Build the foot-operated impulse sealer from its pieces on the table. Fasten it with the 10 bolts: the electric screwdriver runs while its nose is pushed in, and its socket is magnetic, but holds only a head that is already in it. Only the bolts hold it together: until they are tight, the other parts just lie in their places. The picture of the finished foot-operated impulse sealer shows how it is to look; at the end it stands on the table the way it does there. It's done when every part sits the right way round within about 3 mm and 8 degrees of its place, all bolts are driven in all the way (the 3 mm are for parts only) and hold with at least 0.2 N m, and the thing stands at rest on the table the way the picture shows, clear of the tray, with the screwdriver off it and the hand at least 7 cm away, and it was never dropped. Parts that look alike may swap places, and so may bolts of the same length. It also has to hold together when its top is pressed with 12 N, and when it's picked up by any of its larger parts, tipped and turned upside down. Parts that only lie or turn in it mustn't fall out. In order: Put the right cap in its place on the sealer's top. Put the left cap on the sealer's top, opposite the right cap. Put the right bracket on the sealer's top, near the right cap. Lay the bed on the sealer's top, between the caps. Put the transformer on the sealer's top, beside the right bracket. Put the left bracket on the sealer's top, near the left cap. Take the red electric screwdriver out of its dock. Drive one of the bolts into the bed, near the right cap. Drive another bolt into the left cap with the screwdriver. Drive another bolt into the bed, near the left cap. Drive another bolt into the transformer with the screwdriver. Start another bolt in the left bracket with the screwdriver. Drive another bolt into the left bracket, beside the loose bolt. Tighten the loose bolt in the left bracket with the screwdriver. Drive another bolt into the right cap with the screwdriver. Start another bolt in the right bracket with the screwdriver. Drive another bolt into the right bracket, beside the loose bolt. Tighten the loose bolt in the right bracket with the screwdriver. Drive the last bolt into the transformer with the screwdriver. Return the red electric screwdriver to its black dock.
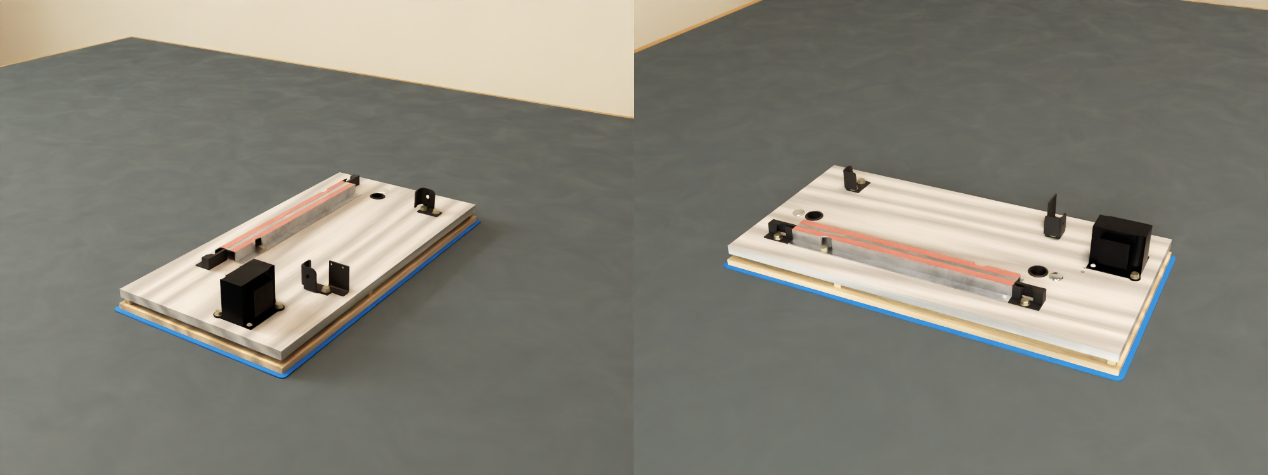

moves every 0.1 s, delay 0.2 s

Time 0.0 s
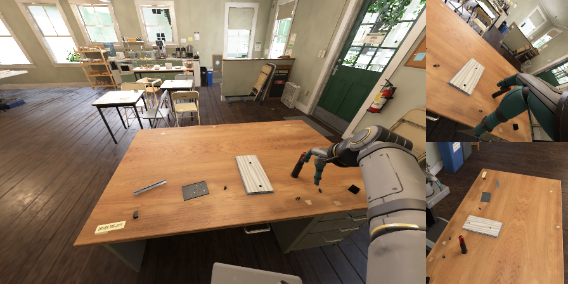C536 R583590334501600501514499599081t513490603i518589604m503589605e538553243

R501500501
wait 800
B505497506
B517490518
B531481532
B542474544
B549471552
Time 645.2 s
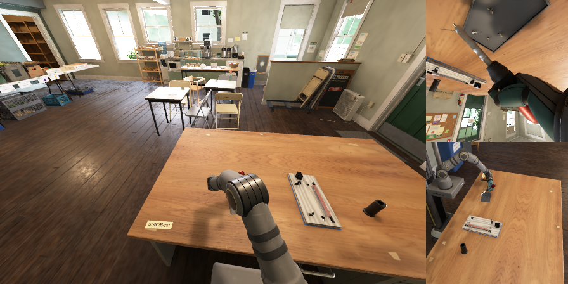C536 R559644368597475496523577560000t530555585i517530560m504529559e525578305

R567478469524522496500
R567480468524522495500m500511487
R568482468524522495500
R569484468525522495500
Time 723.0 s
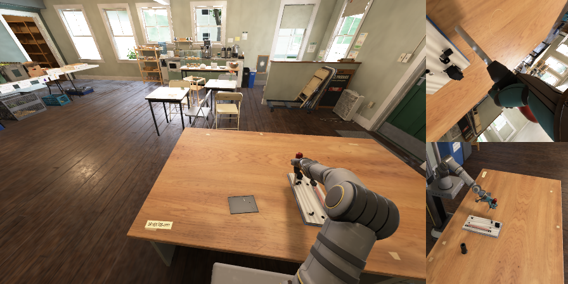C536 R620638394578536551438542566000t530555586i517530560m504529559e574568291

R429517506480493495500
R429517506481493494500
R429518506482494493500
R429519506483494492500
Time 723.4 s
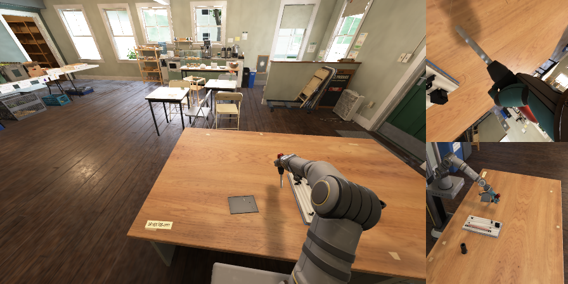C536 R599643396576542550435557550000t530555586i517530560m505529559e565567296

R430520506484495490500
R430520506485495489500m500510487
R431521505486496488500
R431522505487496488500m499510487
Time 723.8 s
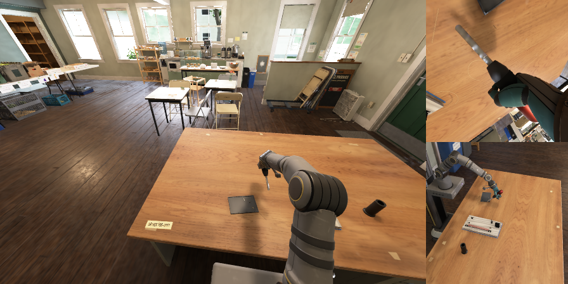C536 R575650398577543546439572533000t530555586i517530560m505529559e555570302

R434523505488497488500
R438523505490497488500
R447524503492497489500
R458525501494498491500e475529516
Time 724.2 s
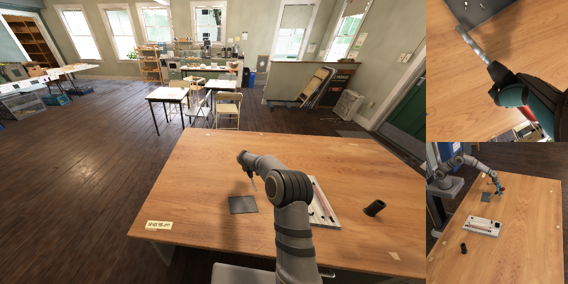C536 R558655400580540544447582523000t530555586i517530560m504529559e544577309

R471525499
R484522498498499497500
R493517497
R498512497
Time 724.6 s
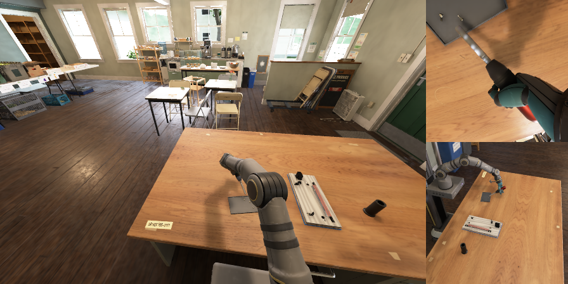C536 R546663400583535543455588517000t530555586i517530560m504529559e538585313

R500508498t499507495
hold
hold
hold
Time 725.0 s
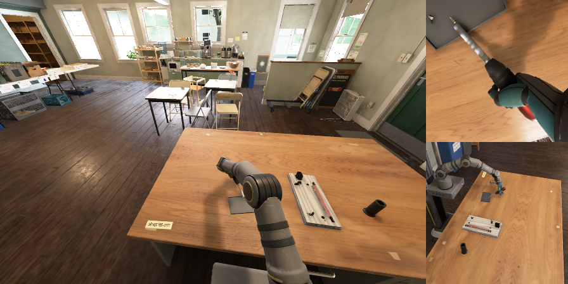C536 R544667400583534544455588516000t531555585i517530560m504529559e537587314

hold
hold
hold
Rt498507496m501510487
hold
hold
Rt497507496i500507484
hold
hold
Rm500510487
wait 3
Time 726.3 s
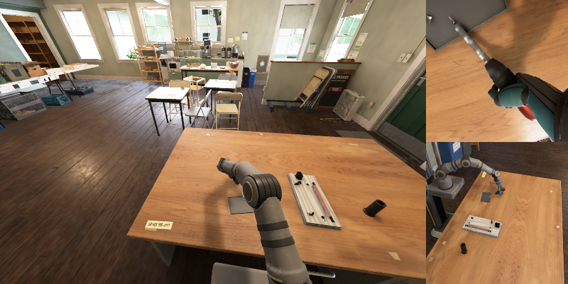C536 R544667400583534544455588516000t530555586i517530560m505529559e537587314

Rt498506496i501507483
Rm500510487
hold
hold
hold
hold
Ri502507484
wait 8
Ri501507484
hold
Rm499510487
hold
hold
hold
hold
Rm500510487
hold
Rm501510487
hold
hold
hold
hold
hold
hold
hold
R500500499
R500504499
R500506498
R501508498
R501507497
R501505496
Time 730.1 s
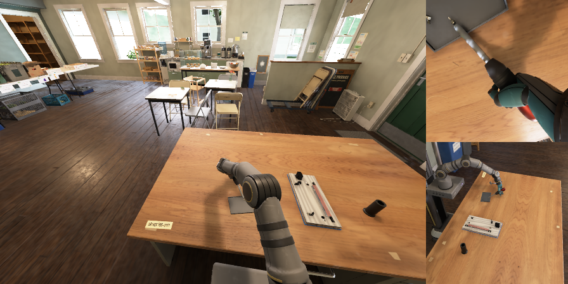C536 R544669399583534544455588516000t530555586i517530560m505529559e537587314

R502503495
R502502495m500510486
R503501496
hold
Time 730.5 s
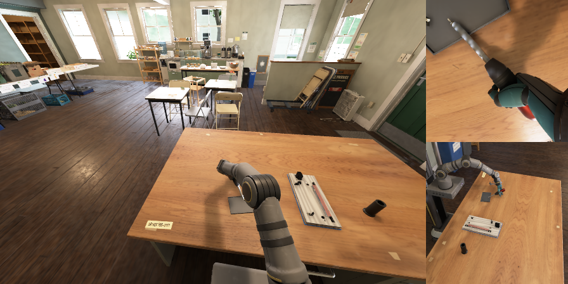C536 R544670398583535544455588515000t530555586i516530560m505529560e537587314

R502500498
hold
hold
hold
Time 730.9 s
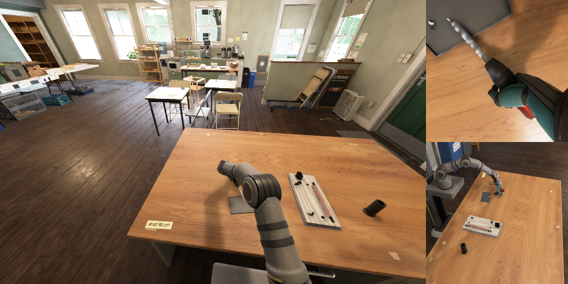C536 R545671397583535543455588515000t530555586i516530560m505529560e537587314

hold
hold
hold
hold
Rt498507495
hold
hold
hold
hold
hold
hold
hold
Rt499507496
hold
hold
hold
hold
Rt498508495
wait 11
R501499501
R502498501
hold
R502498500
R502499499
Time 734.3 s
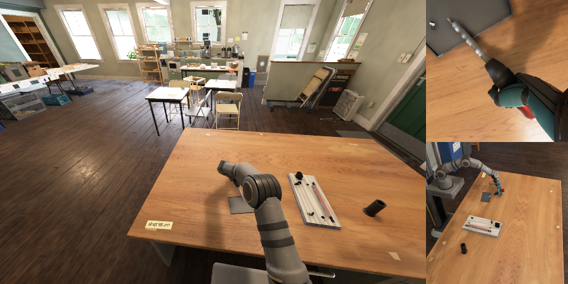C536 R545670397583535544455588515000t530555586i516530560m505529560e537587314

R502499498m499510485
R502500496
R503500495
R504500492
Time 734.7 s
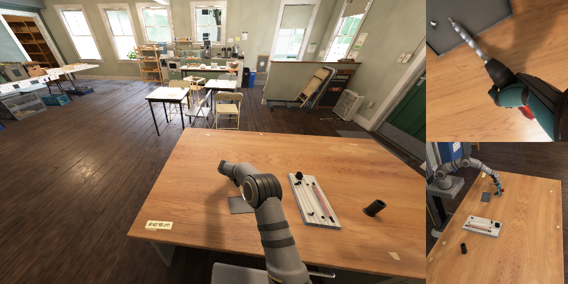C536 R545670397583535544455588515000t530555586i516530560m504529559e537586313

R505499490m500510486
R506499487
R506499485m501510486
R507500485
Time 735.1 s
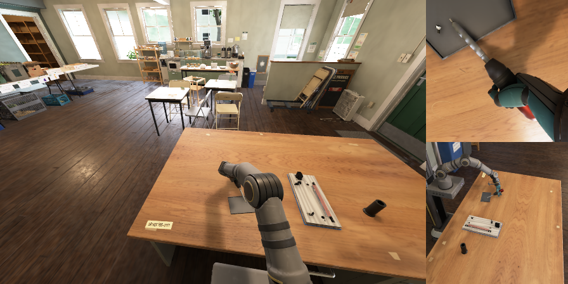C536 R546670395583535544455588515000t530555586i516530560m504529559e537583312

R507500484
R507500484
R507500484
R506499485t497509495
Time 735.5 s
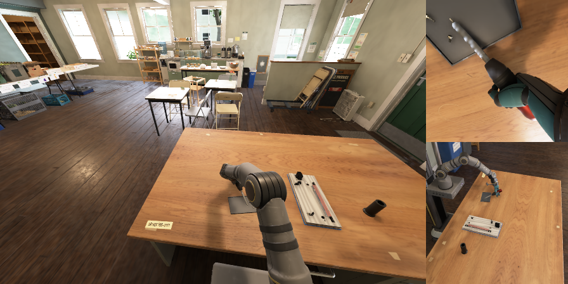C536 R548670390583535544455588515000t530555586i516530560m505529559e537580310

R506500487
R505500489
R504500492
R503499495
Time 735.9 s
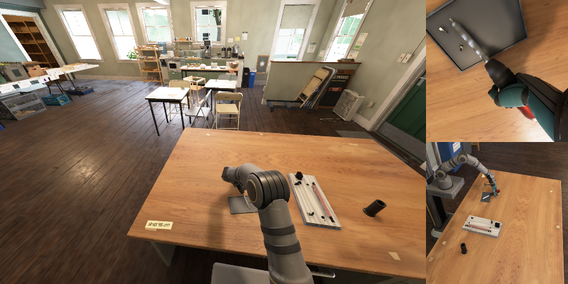C536 R550670386583535544455588515000t530555586i516530560m505529559e537577308

R502499497t498509494
hold
hold
hold
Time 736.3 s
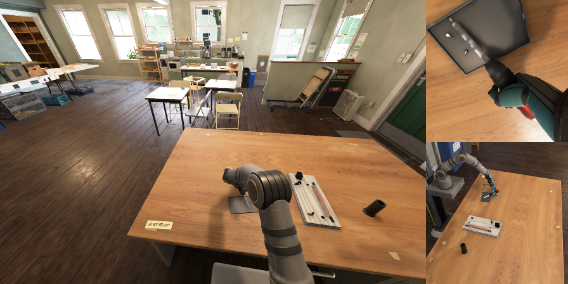C536 R550670384583535544455588515000t530555586i516530560m505529559e537576307

hold
hold
Ri502507484
hold
Rt498509493
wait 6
Rt498508495m500510486
hold
hold
Ri501507484
Rt498507495
hold
hold
hold
R501499499
R501499498
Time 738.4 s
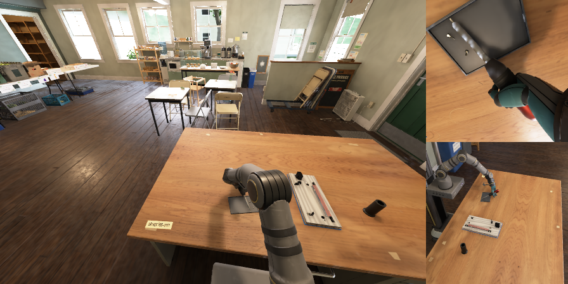C536 R550670384583535544455588515000t530555585i516530560m505529559e537576307

Rt499507496
R502499498
R502499498
R502499498
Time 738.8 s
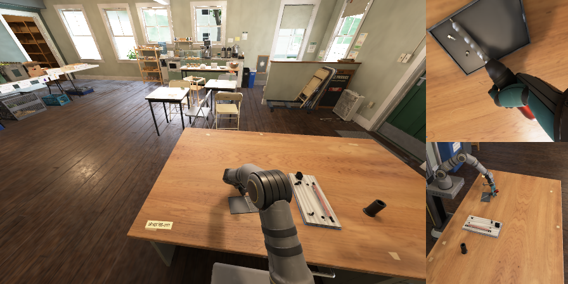C536 R551670383583535544455588515000t531555585i516530560m505529559e537575307

R501499498
hold
hold
hold
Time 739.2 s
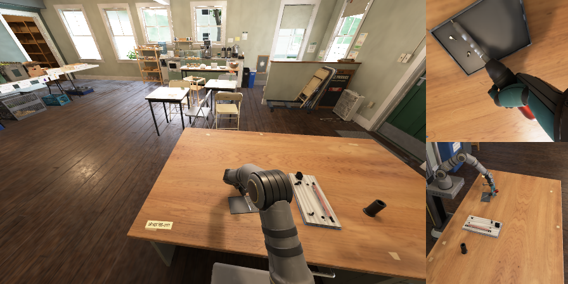C536 R551670383583535544455588515000t531555586i516530560m505529559e537575307

hold
hold
Rt498507495
hold
Rm500510487
hold
hold
hold
hold
hold
Rt497507496
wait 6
Ri502507484
hold
hold
hold
hold
Rt498507496
hold
hold
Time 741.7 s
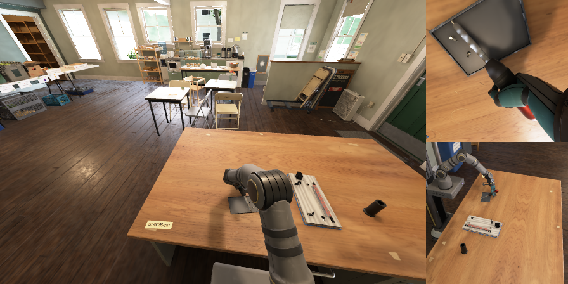C536 R551670383583535544455588515000t531555585i517530560m504529559e537575306

hold
Rt499507495
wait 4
R500494501i501507484
R500487503501501500500
R506477504503503499500
R515468504507506498500
R530462502512512496500
R544459501518518495500
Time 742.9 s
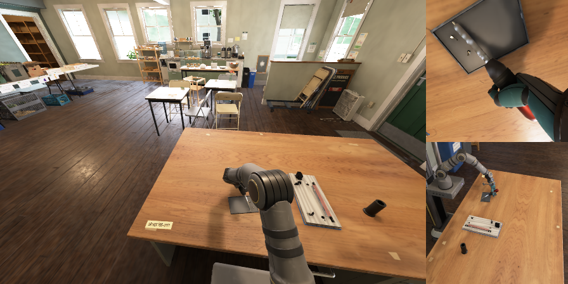C536 R551666383584534543456588517000t531555585i517530560m505529559e538573305

R554459499522523493500
R561461499524525493500
R564463498525526492500
R566466498526527492500
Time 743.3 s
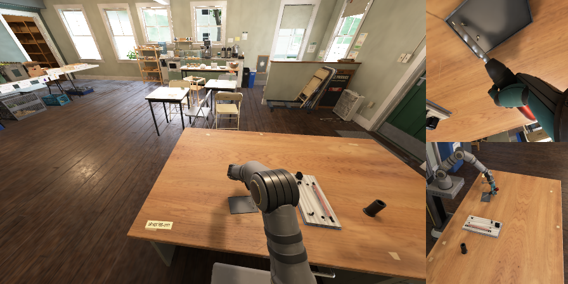C536 R564654384592522532466585539000t531555585i517530560m505529559e537569301

R568469499527528491500e504507506
R569471499527528491500
R570474499527528491500
R570475499527528491500t497507496
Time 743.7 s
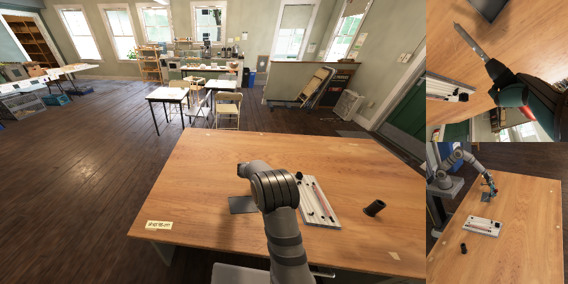C536 R583644383599509509487573567000t531555585i517530560m505529559e537570302

R570477499527528491500
R570477499527528490500
R570479498527527490500
R569482498527527491500
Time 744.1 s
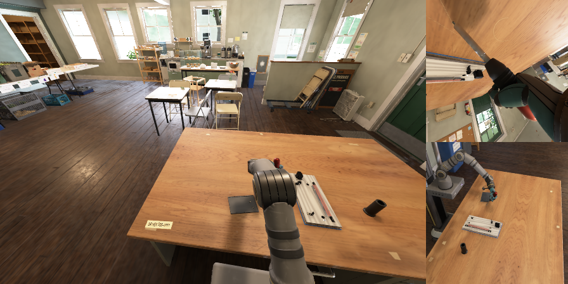C536 R604636382598501481516552584000t530555586i517530560m505529559e541576308

R567487498526526491500
R563493498525525492500
R553503498521521493500
R540513499516516495500
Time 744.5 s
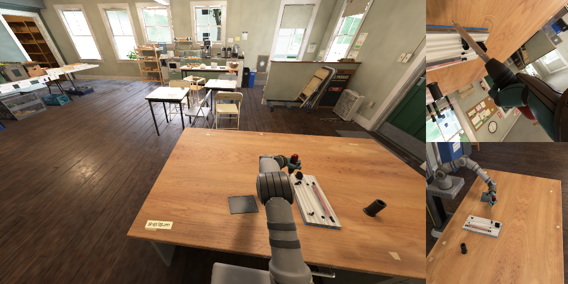C536 R624631380589500455544525586000t530555586i517530560m505529559e548588315

R526520499
R514521499505505499500
R507517499
R503512499
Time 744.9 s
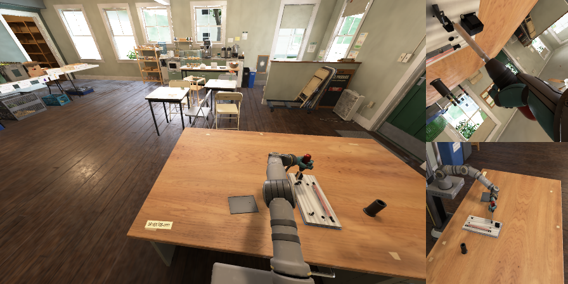C536 R636635380580504440559508580000t530555586i517530560m505529559e556601318

R501507500
Rt498507496
R500501500
hold
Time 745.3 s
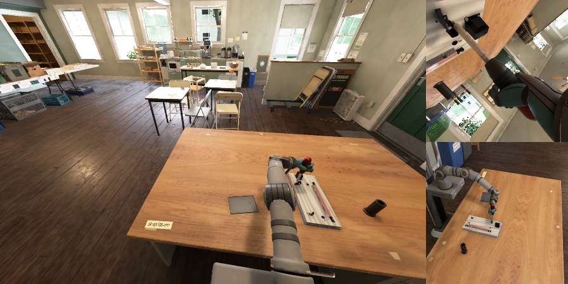C536 R637638380580504440560507580000t530555586i517530560m505529559e556604319

hold
hold
hold
hold
hold
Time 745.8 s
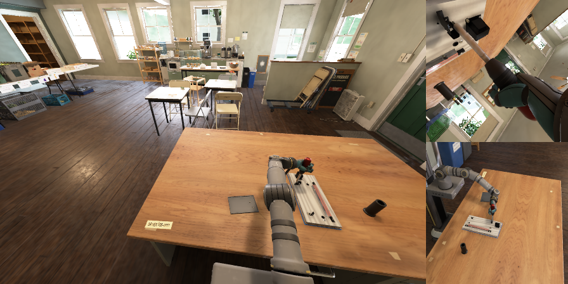C536 R637639380580504440560507580000t530555586i517530560m505529559e556604319

R500499499501500500500
hold
hold
hold
Rt499507495
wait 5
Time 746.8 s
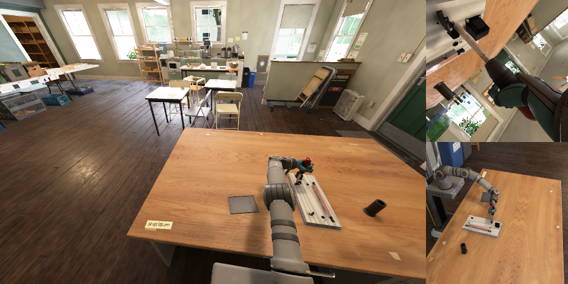C536 R637639379580504440560507580000t531555585i517530560m505529559e556604319

hold
hold
Rt498507496
hold
hold
hold
hold
hold
Rt497507496
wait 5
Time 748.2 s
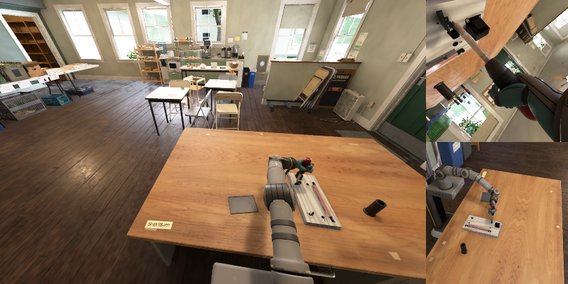C536 R637639379580504440560507580000t530555586i517530560m505529559e556604319

hold
Rt498507495
R501499499
R501500498
R502501497
R502502496
R501503497
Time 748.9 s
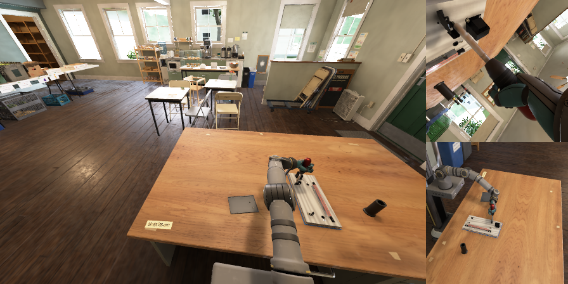C536 R637639379580504440560507580000t530555585i517530560m505529559e556604319

R501503497t498506496
R500503499
R500502499i501508485
hold
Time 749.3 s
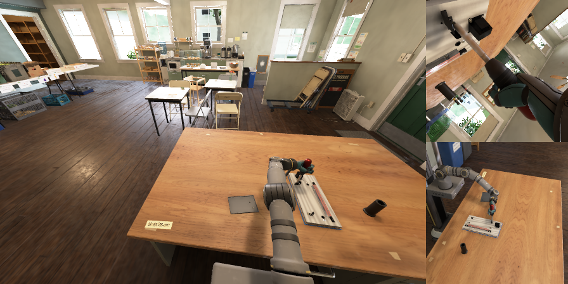C536 R637640378580504440560507580000t530555585i517530560m505529559e556604319

R500501499
hold
Rt498506497
R500500500
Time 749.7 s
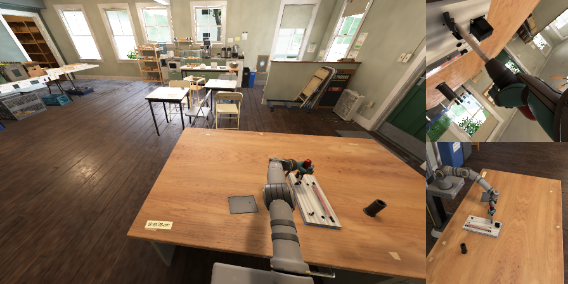C536 R637641378580504440560507580000t530555585i516530560m505529559e556604319

hold
R500500500
Rt498506496
hold
R500500499
